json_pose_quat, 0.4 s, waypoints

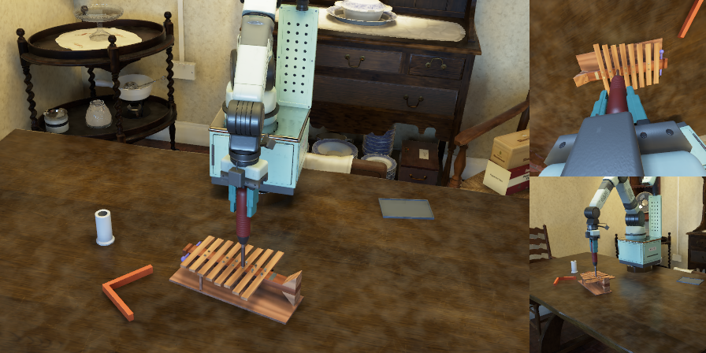R 456 59 234, 3 1 -100, -25 -97 -1, 32. Camera 1684 339 1072, -84 -16 -51, -21 98 4
{"arm": {"position": [0.456, 0.059, 0.234], "rotation": [0.004, -0.992, 0.125, -0.014], "gripper": 0.032}}

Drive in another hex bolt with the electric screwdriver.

{"arm": {"position": [0.457, 0.059, 0.235], "rotation": [0.001, -0.992, 0.125, -0.015], "gripper": 0.000}}
